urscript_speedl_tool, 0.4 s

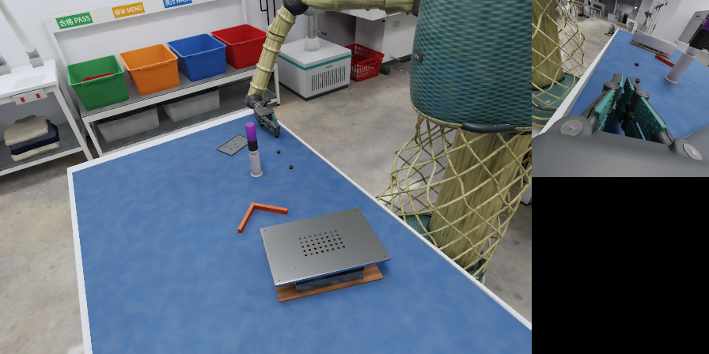R -27 788 1357, 43 23 -87, -90 0 -45, 6. Base. Camera 831, -6 61 79, 100 9 0

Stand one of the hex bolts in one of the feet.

speedl(in_tool([-0.001, 0.001, 0.001, 0.00, 0.00, 0.00]), a=5)
rq_move(200)
set_base([0.000, 0.000, 0.000])
